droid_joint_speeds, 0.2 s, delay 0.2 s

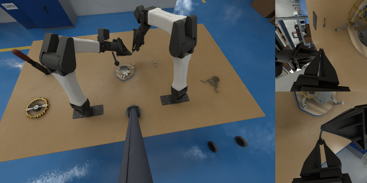R joints 22 28 75 55 74 36, 449 -64 114, 23 40 -89, 13 89 43, 13. L joints 25 24 108 -5 40 44, 411 -32 110, 13 -92 -38, 22 40 -89, 3. Camera -103 -9 621, 38 -6 -92, -15 -99 0

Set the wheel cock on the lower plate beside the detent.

[0.00, 0.00, 0.00, 0.00, 0.00, 0.01, 0.98, 0.00, 0.00, -0.01, 0.01, 0.00, 0.00, 0.77]
